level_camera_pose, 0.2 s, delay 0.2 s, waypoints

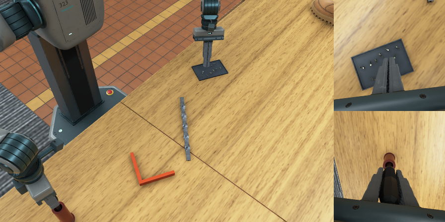R -324 833 328, 0 100 0, 62 0 -79, 29. L 187 975 1030, 1 94 -34, -99 -3 -12, 2. Base. Camera 1020, 0 79 61, 100 0 0
R419708332500600500562500421029 L547744507501594466401497488002 B500500500

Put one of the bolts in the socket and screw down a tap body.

R420688333499600500562501421019 L543738490482590460419464454000
